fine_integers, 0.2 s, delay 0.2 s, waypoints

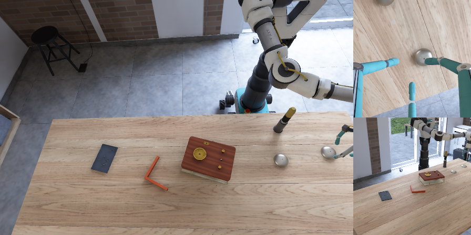R 601 183 883, 0 0 -100, -60 80 0, 65, tips 0 -40 199, 33 19 199, -33 19 199. Base. Camera 936 -461 1808, -49 -9 -86, -2 100 -9
60147,18344,88344,9957,-29748,40,6492,0,-3964,19914,3320,1924,19931,-3341,1928,19943,0,0,0

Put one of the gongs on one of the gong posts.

57602,20287,82844,19565,-24612,2,8889,0,-5075,19914,4359,2542,19931,-4367,2560,19945,1,53,0
